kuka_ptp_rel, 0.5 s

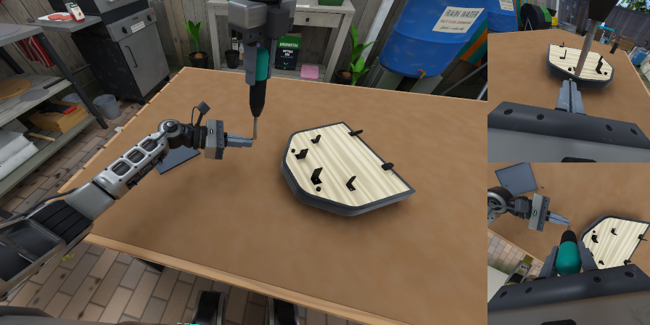R joints 118 3 -110 60 -57 89 9, 508 1 303, 0 1 -100, 69 -72 0, 35. L joints 34 27 -40 79 -69 54 -76, 513 21 106, 17 -96 -23, -98 -17 0, 2. Torso joints 378. Base. Head 4 50. Camera 117 5 486, 64 4 -77, 7 -100 0

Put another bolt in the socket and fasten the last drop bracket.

R: GRIP(25.0)
L: PTP_REL {A1 -0.05, A2 -0.59, A3 0.05, A4 -0.27, A5 0.08, A6 -0.19, A7 -0.24}
L: GRIP(0.0)
